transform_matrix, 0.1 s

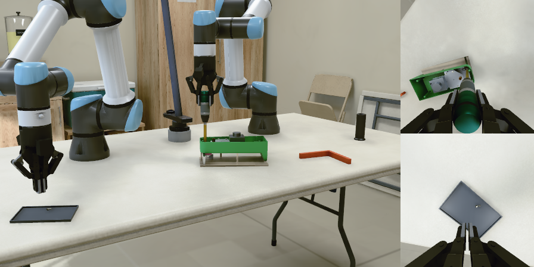R 568 -702 90, 0 0 -100, -22 98 0, 4. L 362 -91 231, 0 0 -100, -71 -71 -1, 33. Camera 1699 -909 452, -84 50 -21, 51 86 0
right matrix: -0.976 -0.220 0.001 0.568 -0.220 0.976 -0.004 -0.702 -0.001 -0.004 -1.000 0.090; gripper: 0.004
left matrix: 0.708 -0.706 0.003 0.362 -0.706 -0.708 0.005 -0.091 -0.001 -0.005 -1.000 0.231; gripper: 0.033

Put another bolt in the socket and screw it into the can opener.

right matrix: -0.855 -0.518 0.003 0.563 -0.518 0.855 -0.003 -0.697 -0.001 -0.004 -1.000 0.083; gripper: 0.007
left matrix: 0.708 -0.706 -0.002 0.362 -0.706 -0.708 0.006 -0.091 -0.005 -0.003 -1.000 0.227; gripper: 0.023
